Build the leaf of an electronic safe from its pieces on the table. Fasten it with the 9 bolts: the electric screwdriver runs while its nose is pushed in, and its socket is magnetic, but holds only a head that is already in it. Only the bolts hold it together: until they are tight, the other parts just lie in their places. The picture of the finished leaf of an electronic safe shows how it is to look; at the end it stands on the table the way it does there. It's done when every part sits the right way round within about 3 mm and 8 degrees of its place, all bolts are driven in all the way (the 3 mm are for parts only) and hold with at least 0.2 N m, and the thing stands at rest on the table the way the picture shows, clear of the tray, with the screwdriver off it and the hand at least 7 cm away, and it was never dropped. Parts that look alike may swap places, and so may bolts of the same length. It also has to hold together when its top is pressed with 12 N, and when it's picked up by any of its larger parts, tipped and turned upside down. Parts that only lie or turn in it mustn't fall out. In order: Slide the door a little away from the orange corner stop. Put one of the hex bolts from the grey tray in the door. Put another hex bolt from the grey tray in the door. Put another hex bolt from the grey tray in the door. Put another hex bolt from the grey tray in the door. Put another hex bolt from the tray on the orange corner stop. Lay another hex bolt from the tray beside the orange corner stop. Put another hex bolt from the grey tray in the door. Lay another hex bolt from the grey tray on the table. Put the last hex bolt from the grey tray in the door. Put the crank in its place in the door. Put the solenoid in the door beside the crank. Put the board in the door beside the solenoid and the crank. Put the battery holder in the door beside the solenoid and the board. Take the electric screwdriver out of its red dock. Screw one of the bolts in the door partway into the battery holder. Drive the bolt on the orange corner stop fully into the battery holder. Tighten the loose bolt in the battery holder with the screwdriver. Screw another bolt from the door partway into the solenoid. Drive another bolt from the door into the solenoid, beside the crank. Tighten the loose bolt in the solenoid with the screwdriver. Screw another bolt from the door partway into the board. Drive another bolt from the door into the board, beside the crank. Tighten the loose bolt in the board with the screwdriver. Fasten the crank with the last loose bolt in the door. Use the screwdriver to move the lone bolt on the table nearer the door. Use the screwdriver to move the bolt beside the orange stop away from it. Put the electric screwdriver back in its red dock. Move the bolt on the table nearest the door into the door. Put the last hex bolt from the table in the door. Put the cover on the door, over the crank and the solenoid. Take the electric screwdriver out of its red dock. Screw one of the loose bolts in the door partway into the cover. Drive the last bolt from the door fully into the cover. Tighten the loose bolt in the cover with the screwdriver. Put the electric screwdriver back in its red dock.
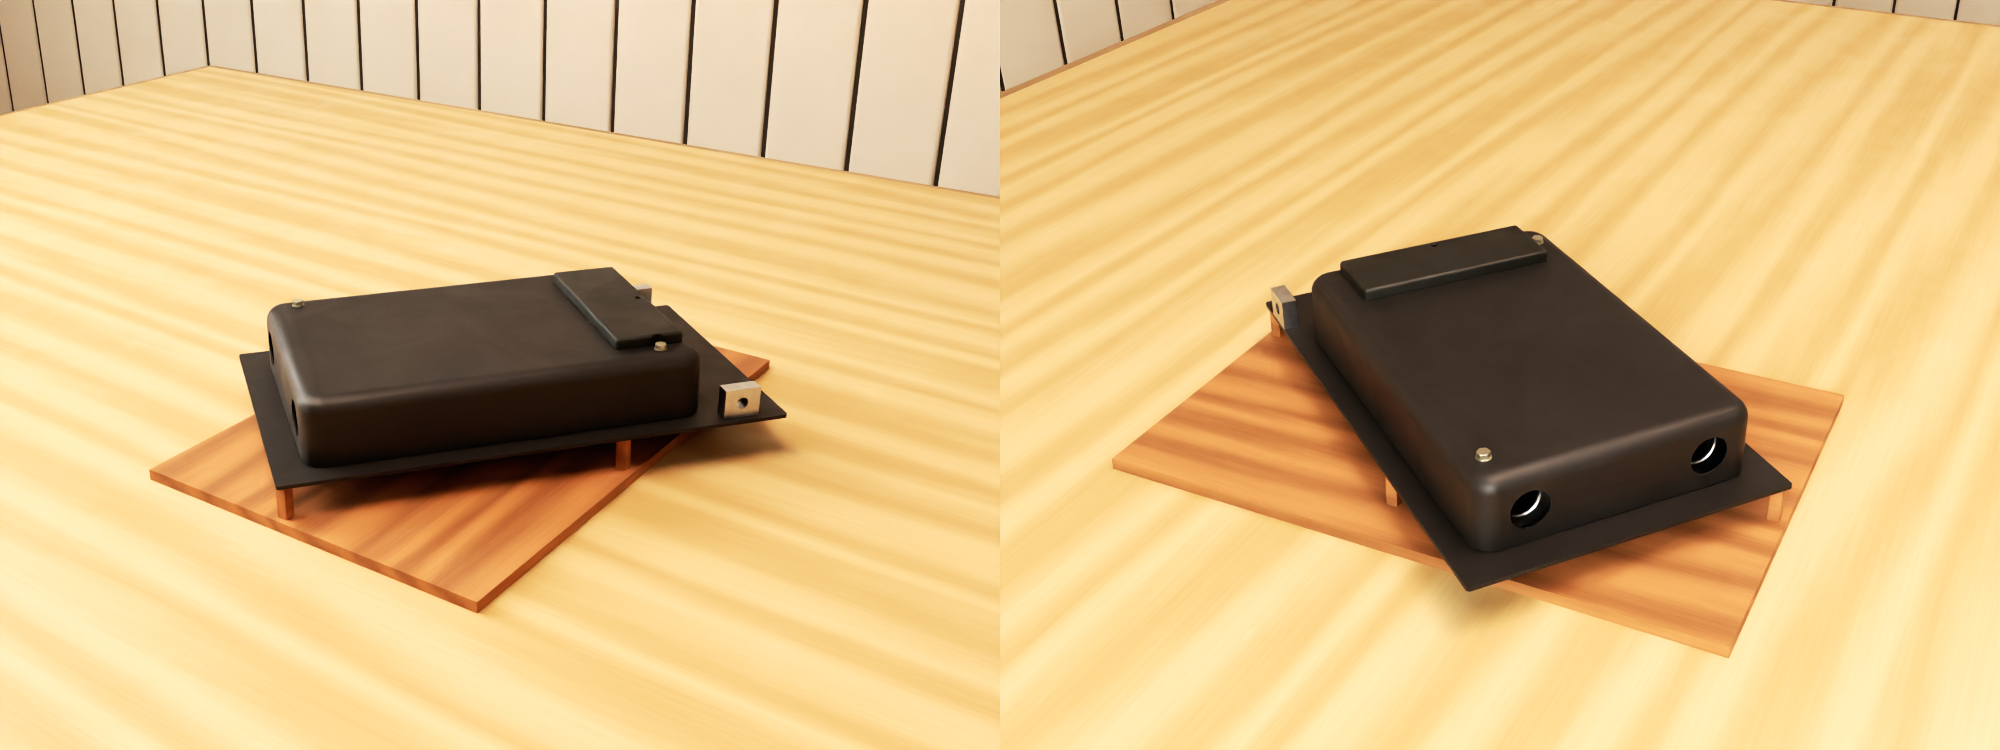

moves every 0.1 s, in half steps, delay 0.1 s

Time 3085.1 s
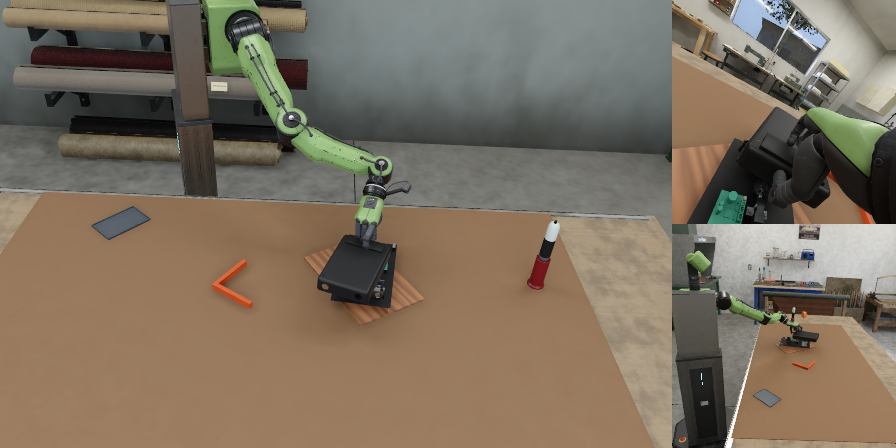C537 R533769581495594465471465411027t517518608i516575608m506545563r489543556e476718652

hold
hold
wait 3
R501496507496498500500
R506496516493496497500
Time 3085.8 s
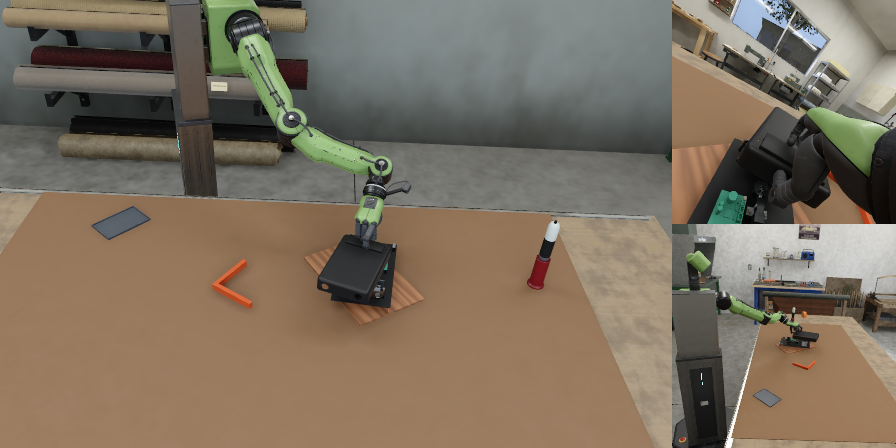C537 R533769581496593465471465411027t517518608i516575608m506545563r489543556e476718652

R511496529493494497500
R515496541496492500500
R516498553497490501500
R514500563497490501500
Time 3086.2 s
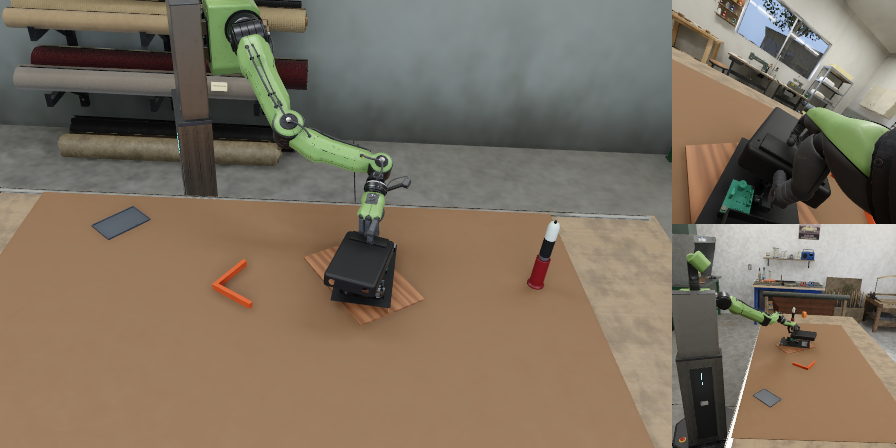C537 R537769589499593462476463410027t517518608i516575608m506545563r489543556e472720651

R510502561497490501500
R505502554497490501500
R502502540497488503500
R499502528495486502500
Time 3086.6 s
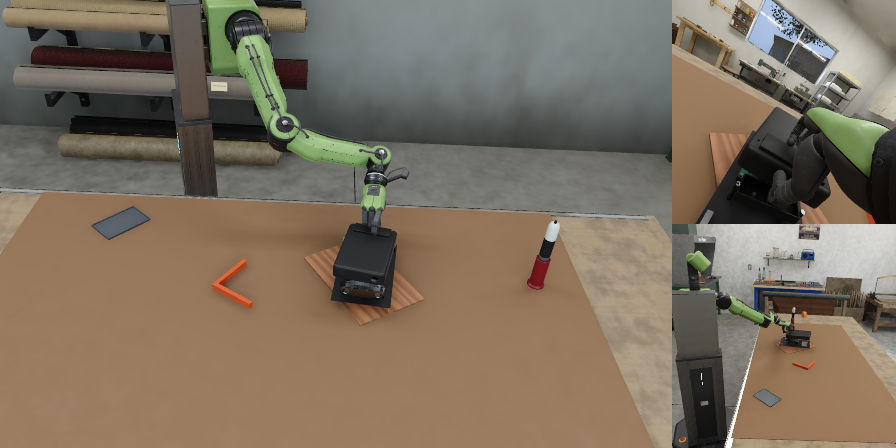C537 R539770599502592461482462409027t517518608i516575608m506545563r489543556e470722651

R497500516495488502500
hold
hold
hold
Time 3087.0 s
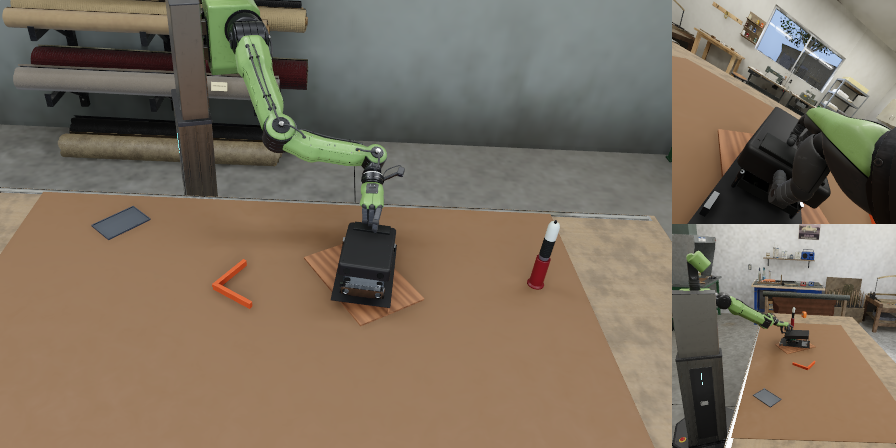C537 R539771602504592460489461409027t517518608i516575608m506545563r489543556e466723650

hold
hold
hold
hold
hold
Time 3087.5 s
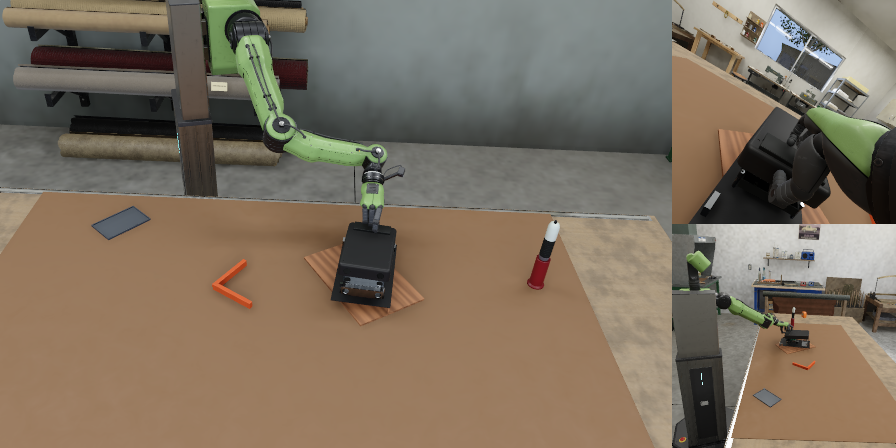C537 R539771602504592460489461409027t517518608i516575608m506545563r489543556e467723650

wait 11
Rt500521492
hold
hold
Ri504480490
hold
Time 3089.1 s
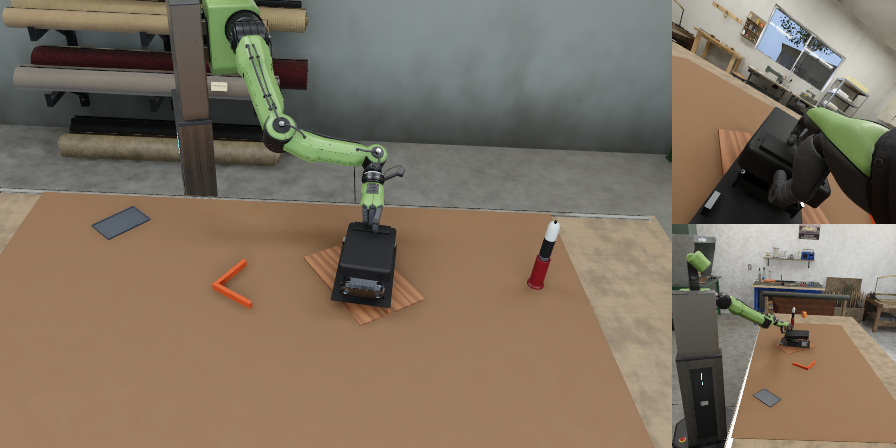C537 R539771602504592460489461409027t516518608i516575608m506545563r489543556e467723650

hold
Rt501521493
hold
hold
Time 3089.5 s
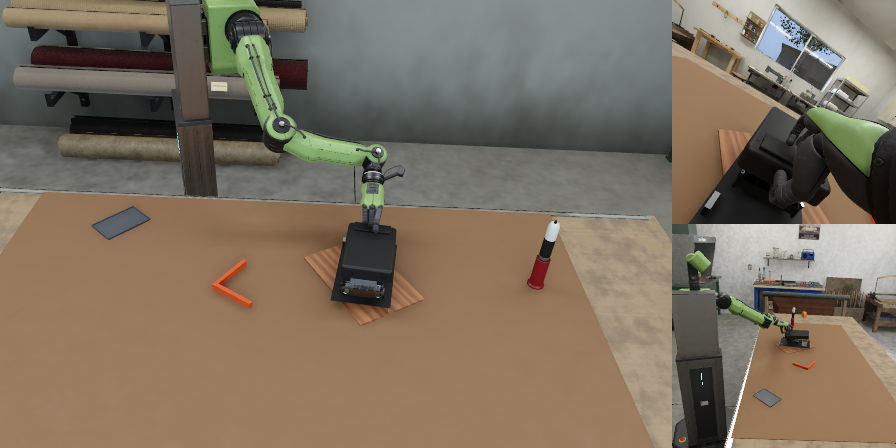C537 R539771602504592460489461409026t516519608i517575608m506545563r489543556e467723650

hold
hold
hold
hold
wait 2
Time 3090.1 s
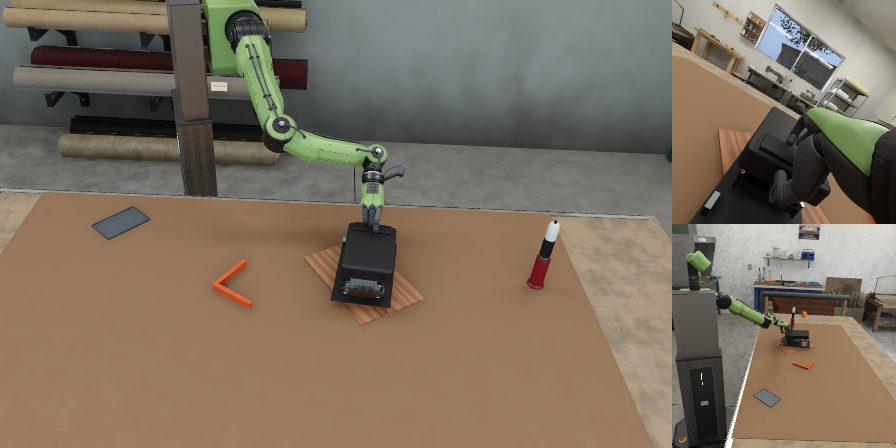C537 R539771602504592460489461409026t516519608i517575608m506545563r489543556e467723650

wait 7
Rt502521493
hold
hold
hold
hold
hold
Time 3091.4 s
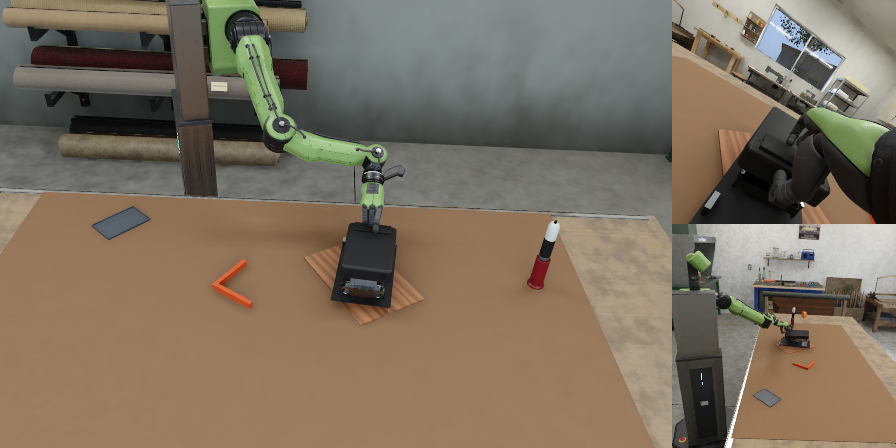C537 R539771602504592460489461409026t517519608i517575608m506545563r489543556e467723650

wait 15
Rt502521493i503480489
hold
hold
R497492501
R497480501e498484499
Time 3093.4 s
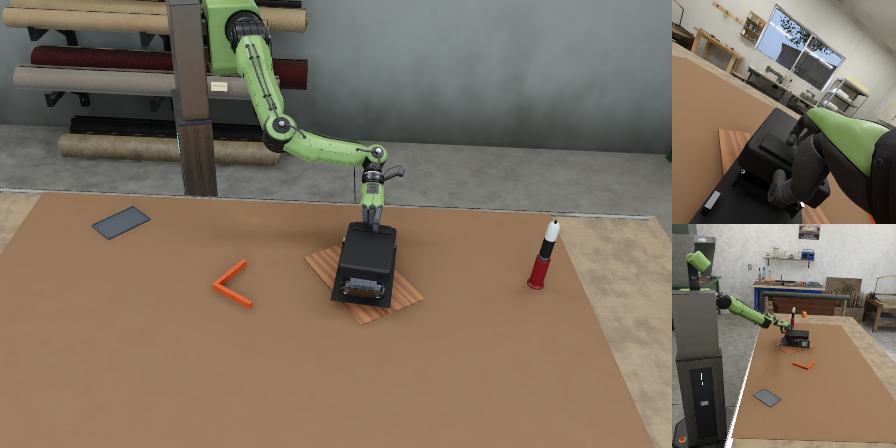C537 R539771602504592460489461409026t517519608i517575608m506545563r489543556e467723650

R497468501e498470499
R497462501e498466499
R495474502
hold
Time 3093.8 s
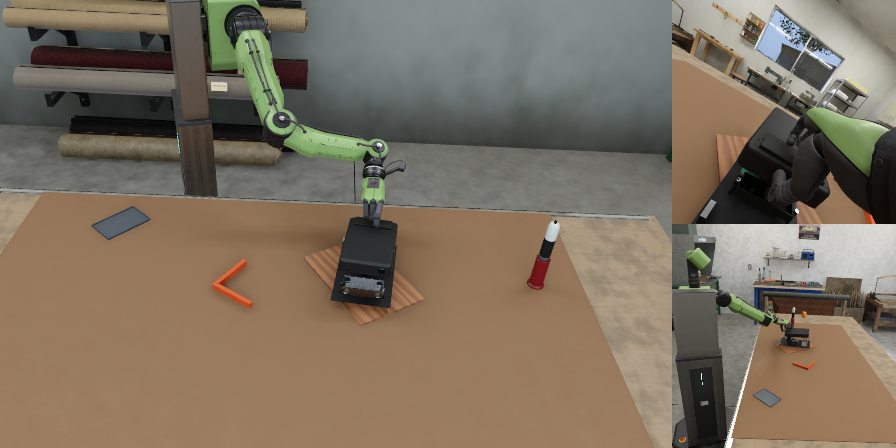C537 R539766602504592460489461409026t518519608i517575608m506545563r489543556e467718650

hold
hold
R497494501
hold
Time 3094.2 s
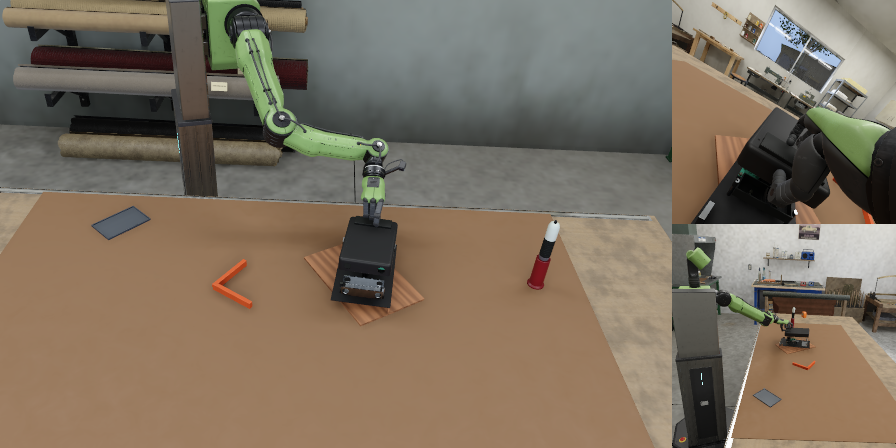C537 R539766602503592460489461409026t518519608i517575608m506545563r489543556e467718650

hold
R497500501
R497506501
R497512501500502500500
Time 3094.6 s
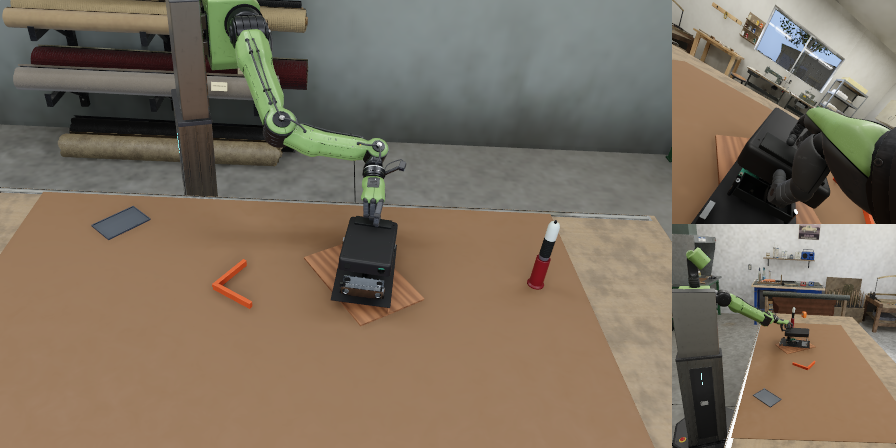C537 R539767602504592461489461409026t518519608i517575608m506545563r489543556e467718650

R496518500503502499500e501508507
R496522500
R492518499503500499500e498502505
R491518500
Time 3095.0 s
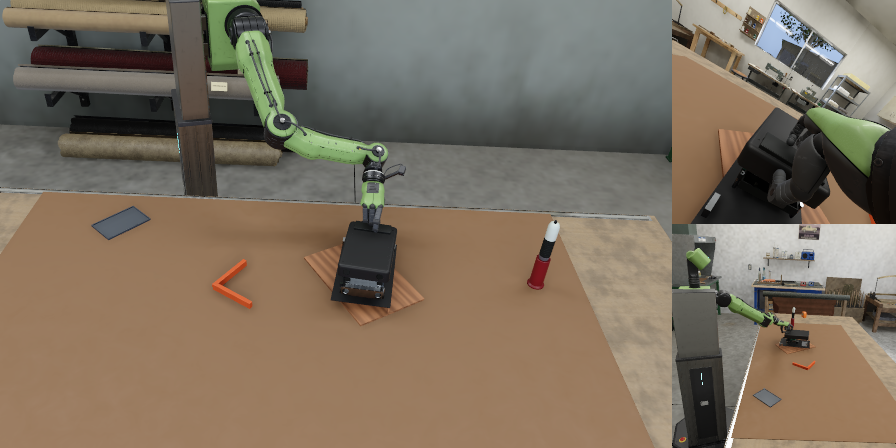C537 R539771602504593462488463408026t518519608i517575608m506545563r489543556e467720651

R494510499501500498500
R495510502500500500500
R497506501500502500500
R497502501
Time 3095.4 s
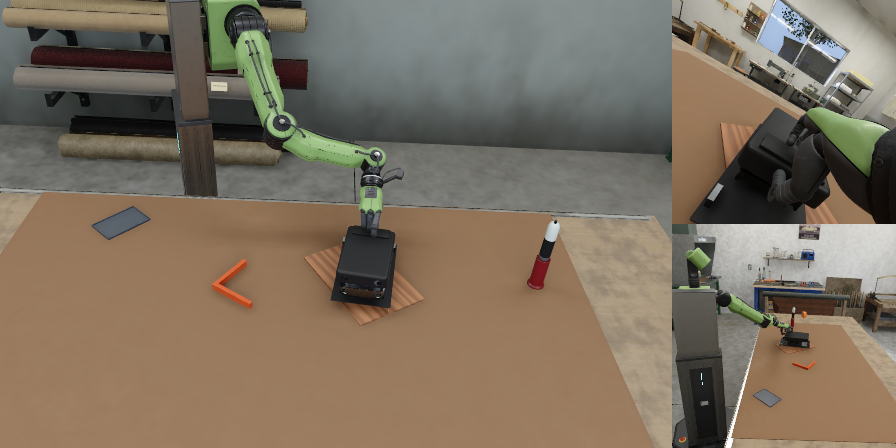C537 R538775602504593465488466407026t518519608i517575608m506545563r489543556e467722652

hold
Rt500521494
hold
hold
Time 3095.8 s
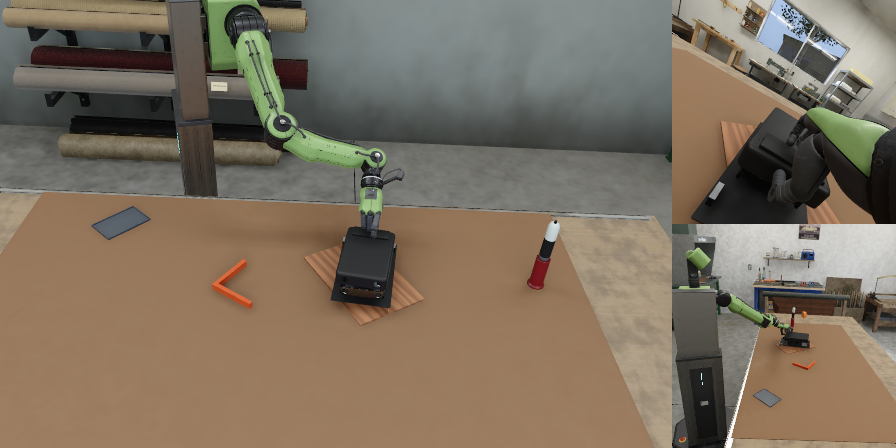C537 R538776602504594465487466407026t517519608i517575608m506545563r489543556e467722653

hold
Rt501521493
hold
hold
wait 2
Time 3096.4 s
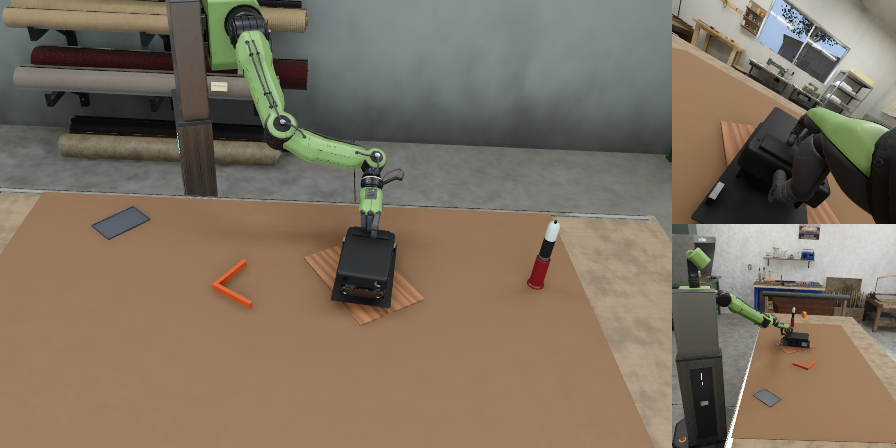C537 R538775602504594465487466407026t517519608i517575608m506545563r489543556e467722653

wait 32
R496494500497498501500
R496494500497498503500
R494496499497498503500
R494496499497498503500
hold
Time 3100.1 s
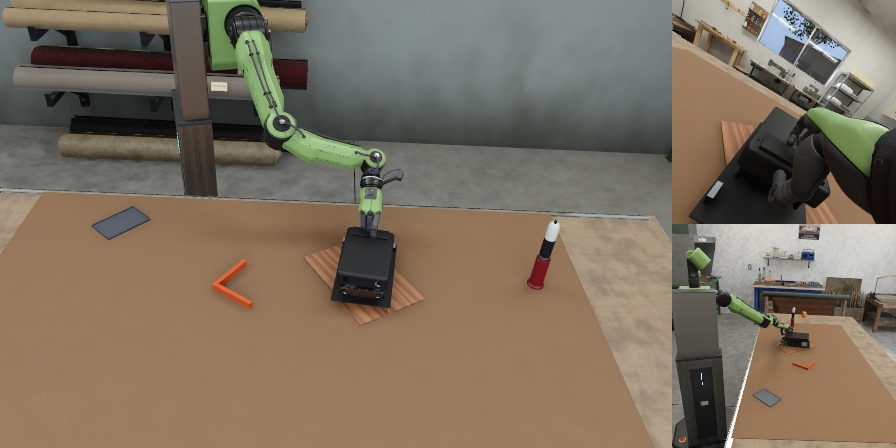C537 R538776602504594465489466407026t517519608i517575608m506545563r489543556e467722652

R497494501
hold
hold
hold
hold
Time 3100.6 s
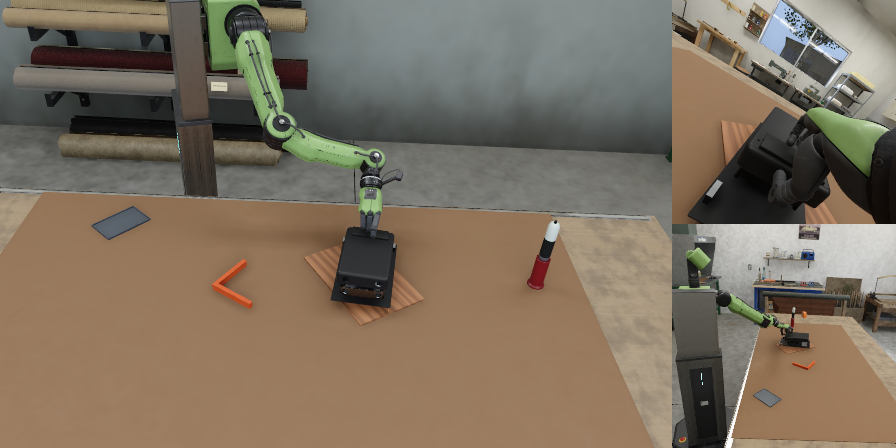C537 R538776602504594465489465407026t517519608i517575608m506545563r489543556e466722652

hold
hold
Rt500521493
hold
hold
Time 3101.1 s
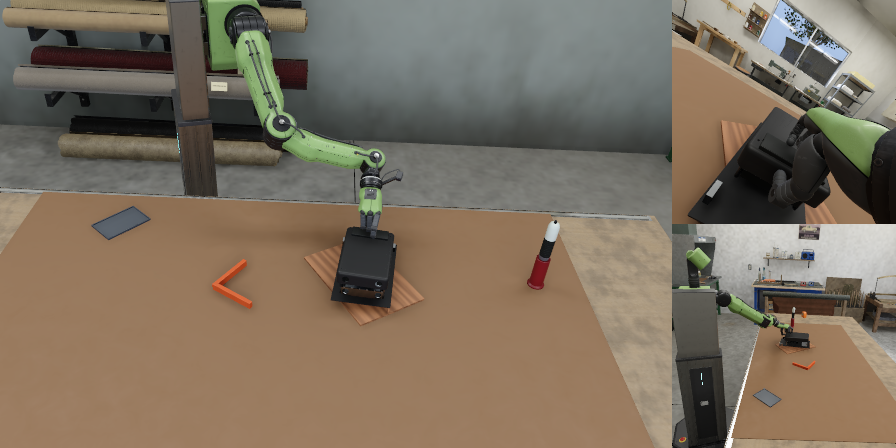C537 R538776602504594465489465407026t517519608i517575608m506545563r489543556e466722652

Rt501521493
hold
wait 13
Rt502521493
hold
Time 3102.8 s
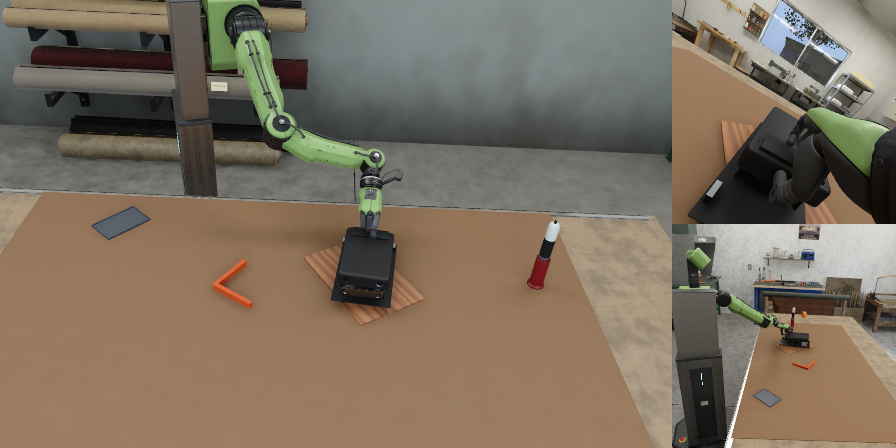C537 R538776602504594465489465407026t516519608i517575608m506545563r489543556e466722652

hold
hold
hold
hold
hold
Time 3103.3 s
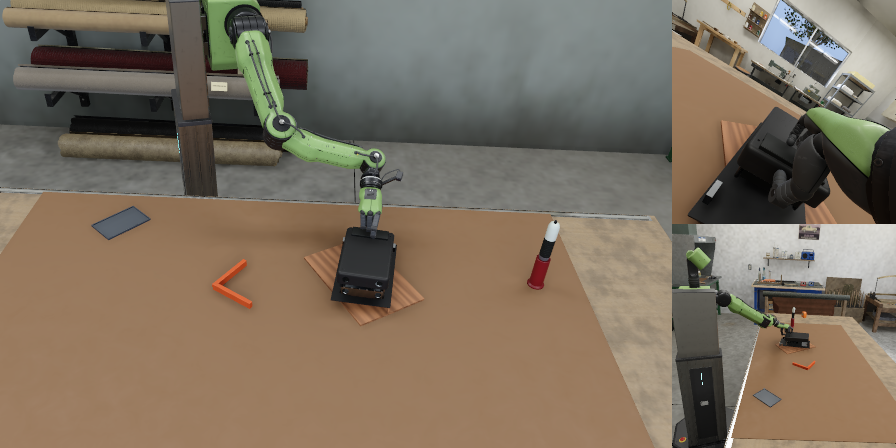C537 R538776602504594465489465407026t517519608i517575608m506545563r489543556e466722652

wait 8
R497502501
R497518501
R497534501
R497538501499500502500
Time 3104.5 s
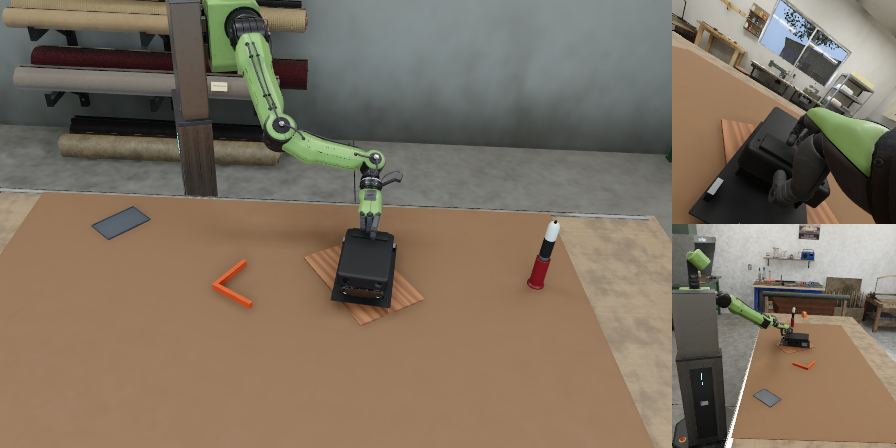C537 R538778602503593464489465407026t517519608i517575608m506545563r489543556e466724652

R497534501
R497520501
hold
hold
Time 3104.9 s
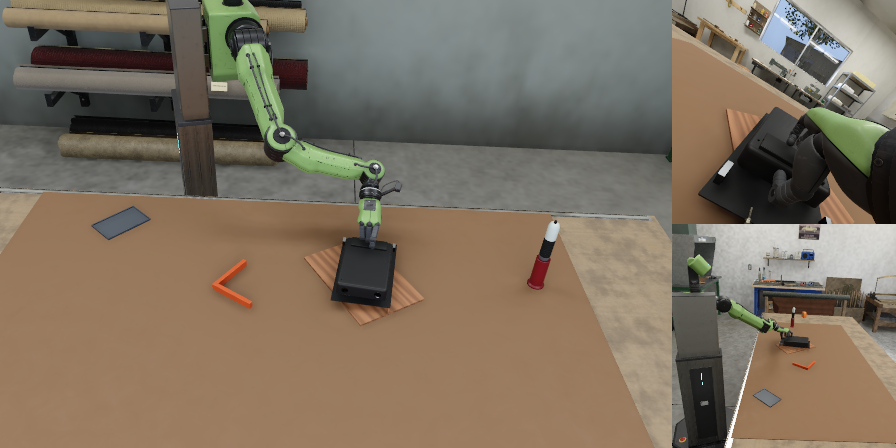C537 R538786602503594465490466407026t517519608i517575608m506545563r489543556e467732652

hold
Rt501521493
hold
hold
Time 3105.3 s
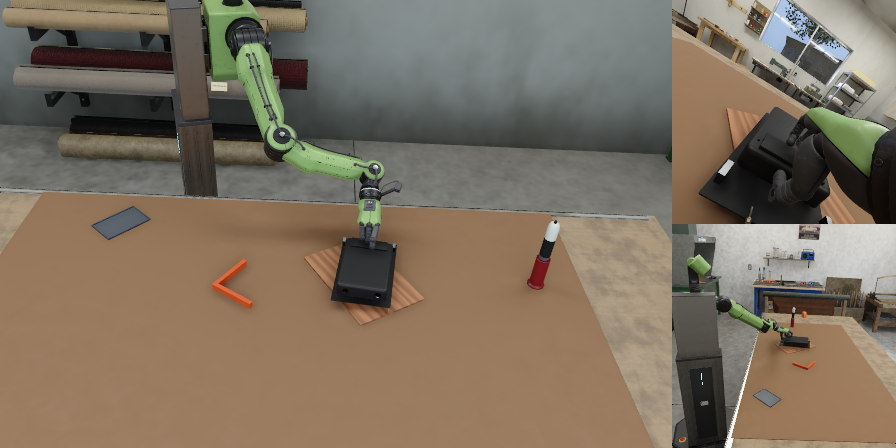C537 R538786602503594465490466407026t517519608i517575608m506545563r489543556e467732652

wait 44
R497496501
R497500501
R497504501
R497504501
hold
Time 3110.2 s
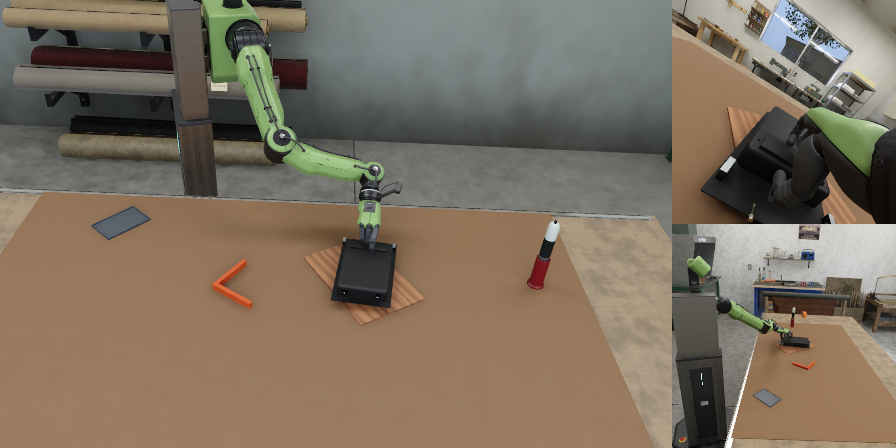C537 R538787602503594465490466407026t517519608i517575608m506545563r489543556e467733652

R496498500
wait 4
Rt500519494i503482490
Rt500515496i502484492
Rt500513496i502487493
Rt500511497i502488494
Rt500510498i502489495
Rt500509498i502490495
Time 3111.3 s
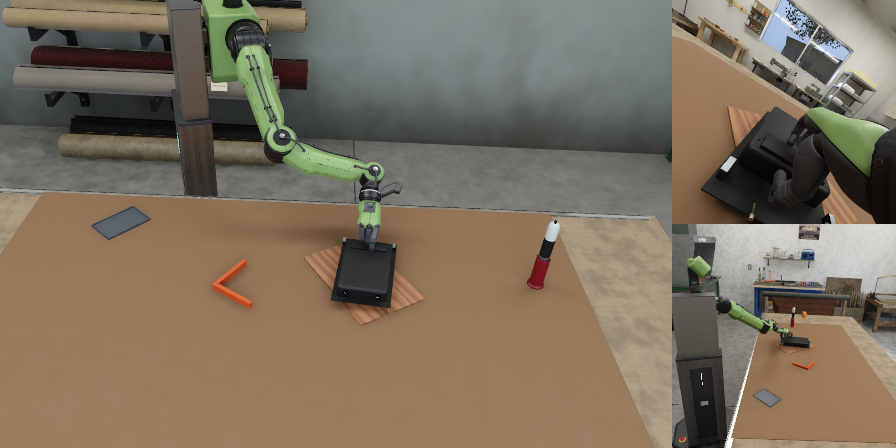C537 R538787602503594465490466407027t517518607i517575608m506545563r489543556e467733652

Rt499508498
Ri501491496
Rt499507499
Ri501492496
hold
hold
hold
hold
hold
hold
hold
Rt500507499
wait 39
R497498501t500505499i501494497
Rt500502500i500498499
Rt500499500i500501500
Rt499498501i500502500
R498498499500500500500t499496502i499503501
R500500500t499495504i499505504m500499503r500499502
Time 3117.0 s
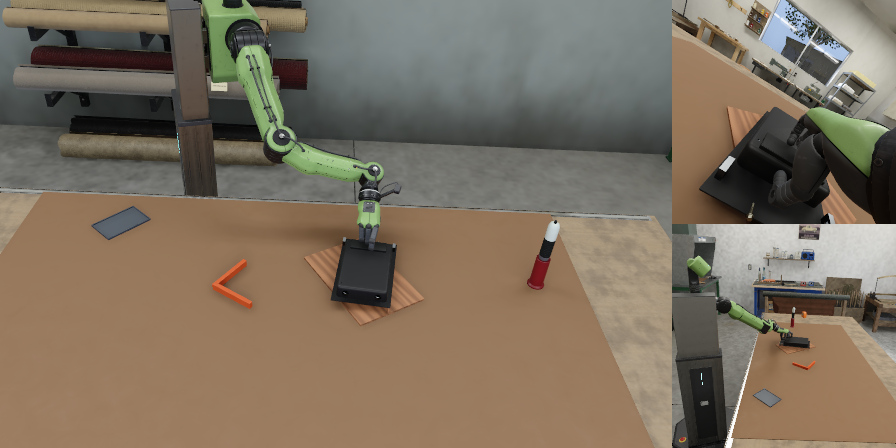C537 R537787602503594465490465407028t516517607i516576608m506545563r489543556e466733652

Rm500499507r500499505
Rm500498507r500499506
Rm500500506r501499506
Rm500500505r501499505
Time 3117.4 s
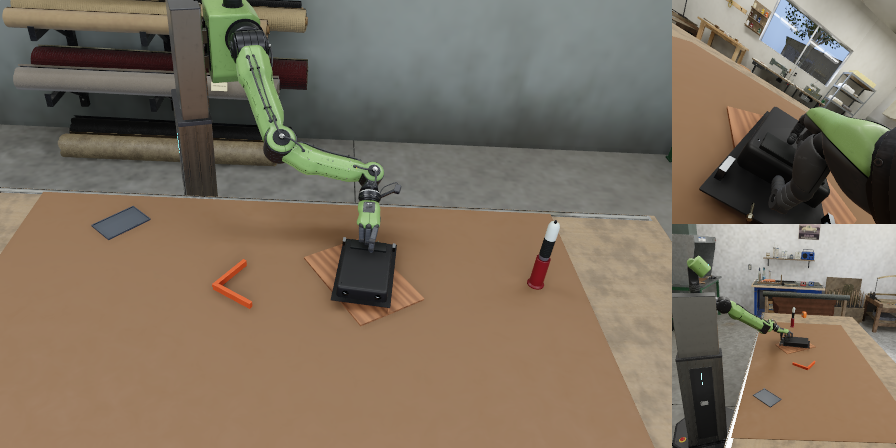C537 R537787602503594465490465407035t515512611i515581612m506543569r489542560e466733652

hold
hold
Rm500500501r500500501
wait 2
R497492501497500501500
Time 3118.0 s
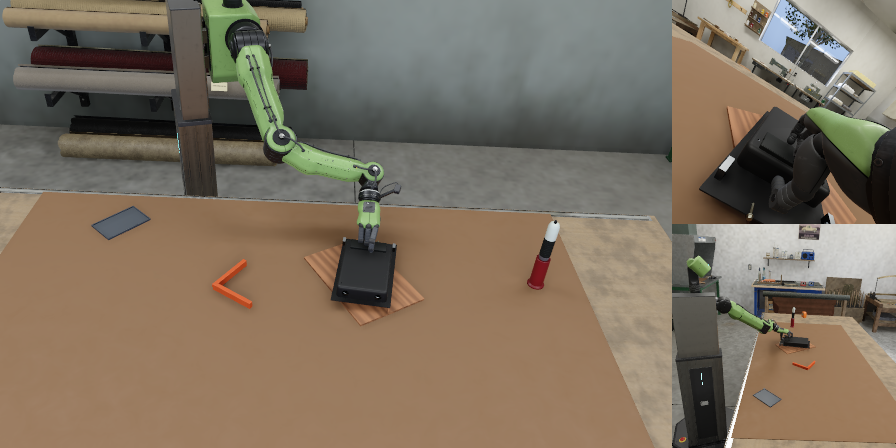C537 R537787602503594465490465407035t515513611i515581612m506543574r490541566e466733652

R497484501
R497478501495502502500
R498472499497502503500
R496468498498506510500
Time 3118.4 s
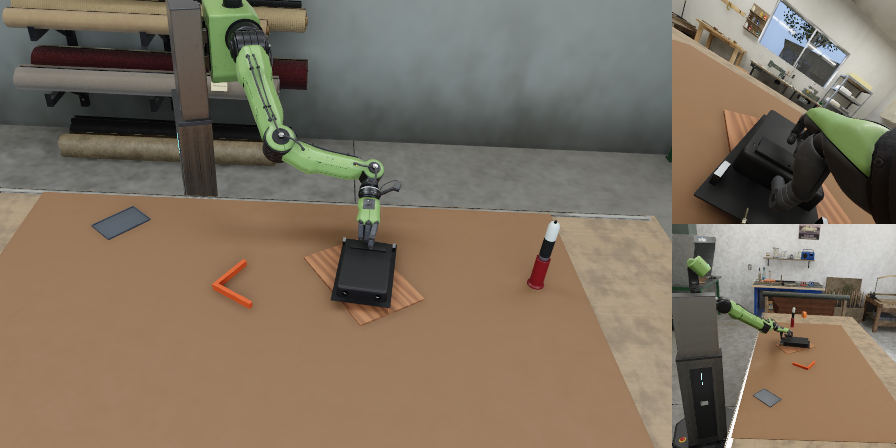C537 R537783602501593462489463408035t515513611i515581612m506543574r490541566e466732651

R492466499500508520500
R487468501504510526500
R484472502508510527500
R488482503506508520500
